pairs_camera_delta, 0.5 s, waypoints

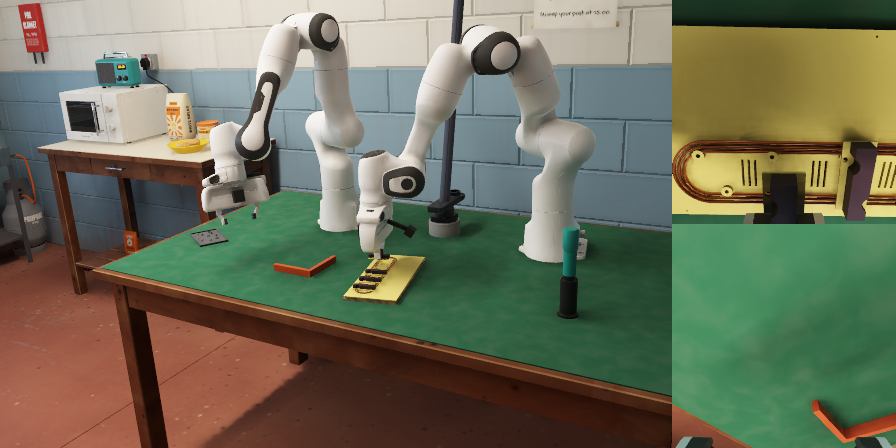R -291 -19 2081, 19 98 4, 92 -19 35, 80. L 120 80 1932, 7 95 30, -33 31 -89, 12. Camera 729, -7 -95 -30

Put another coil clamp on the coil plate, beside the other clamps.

R: position x=-42 y=-11 z=+60 rotation rx=+14.6 ry=-3.8 rz=+6.2 | L: position x=+4 y=+21 z=+6 rotation rx=+0.0 ry=-0.1 rz=+0.1 grip=-12
